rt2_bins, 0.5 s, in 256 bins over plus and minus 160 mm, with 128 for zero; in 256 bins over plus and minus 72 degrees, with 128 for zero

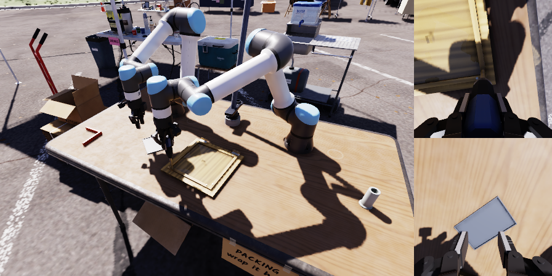R 433 -359 151, 0 0 -100, -96 -28 0, 41. L 540 -94 179, 0 1 -100, 97 -26 0, 33. Camera 1122 430 773, -70 -39 -60, -47 88 -3

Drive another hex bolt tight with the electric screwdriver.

0 128 128 128 128 128 128 134 128 128 127 128 128 128 255
